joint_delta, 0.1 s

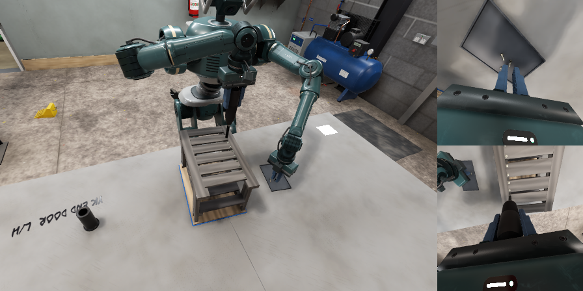R joints 105 33 -79 104 -72 106 -105, 403 -110 363, 0 0 -100, 0 -100 0, 37. L joints 92 10 -131 66 -69 54 157, 537 94 31, 1 1 -100, 95 31 1, 12. Torso joints 396. Base. Camera 914 -435 735, -63 36 -69, 41 90 10

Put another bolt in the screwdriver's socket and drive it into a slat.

R497502498504495496501464 L499499501498501501499500 B500500500
